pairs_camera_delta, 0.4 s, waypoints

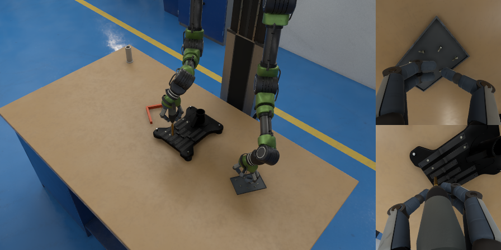R -73 -34 1643, 4 66 75, 93 -29 21, 19, tips 0 -23 145, 12 13 146, -12 13 146. L 267 252 1591, -3 70 71, -82 -42 38, 9, tips 0 14 129, 12 -12 130, -12 -13 130. Base. Camera 1330, 2 -70 -71

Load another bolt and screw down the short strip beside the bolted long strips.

R: position x=+0 y=+4 z=+4 rotation rx=-0.1 ry=-0.1 rz=+0.0 grip=-15 thumb thumb_x=+0 thumb_y=+23 thumb_z=-10 index index_x=+0 index_y=-17 index_z=-7 middle middle_x=+0 middle_y=-21 middle_z=-11 | L: position x=+1 y=+5 z=+3 rotation rx=-0.2 ry=+0.3 rz=-0.4 thumb thumb_x=+0 thumb_y=+0 thumb_z=+0 index index_x=+0 index_y=+0 index_z=+0 middle middle_x=+0 middle_y=+0 middle_z=+0 | base forward=+0 left=+0 turn_left=+0.0
